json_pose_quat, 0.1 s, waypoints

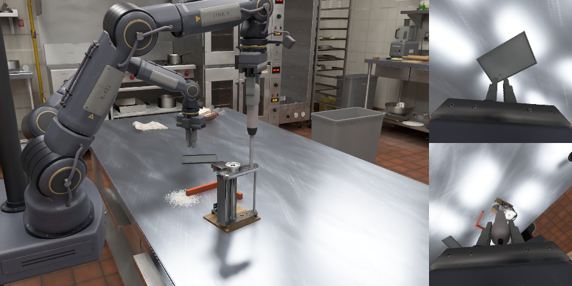R 547 -236 349, 0 0 -100, -72 -70 0, 35. L 594 289 75, 0 0 -100, 57 -82 0, 12. Base. Camera 34 -1049 529, 42 86 -30, 90 -45 0
{"right": {"position": [0.547, -0.236, 0.349], "rotation": [0.000, -0.921, 0.390, -0.001], "gripper": 0.035}, "left": {"position": [0.594, 0.289, 0.075], "rotation": [0.002, -0.954, -0.301, -0.001], "gripper": 0.012}, "base": [0.000, 0.000, 0.000]}

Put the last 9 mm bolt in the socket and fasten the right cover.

{"right": {"position": [0.548, -0.237, 0.344], "rotation": [0.000, -0.921, 0.389, -0.002], "gripper": 0.025}, "left": {"position": [0.594, 0.289, 0.046], "rotation": [0.002, -0.955, -0.297, 0.000]}}
